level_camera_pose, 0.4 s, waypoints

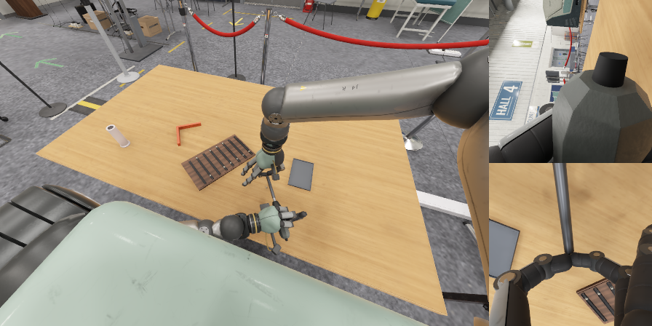R 84 534 316, 1 100 -5, -99 0 -16, 0, tips 0 -7 128, 23 88 140, 0 6 131, -23 86 141. L 189 528 169, 98 0 18, -1 100 2, 0, tips 0 4 140, 23 33 49, 0 18 74, -23 33 49. Base. Head 20 55. Camera 638, 0 82 57, 100 0 0
R521633329501600495401500484000t500500500i500500500m500500500r500500500 L547632292598500518499600502000t500500500i500500500m500500500r500500500 B500500500 E500500

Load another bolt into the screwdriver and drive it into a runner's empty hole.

R520633334501600495401500484000t500501500i500504497m500496498 L547632292598501518499600502000t500493498i494455472m506471447r506452471
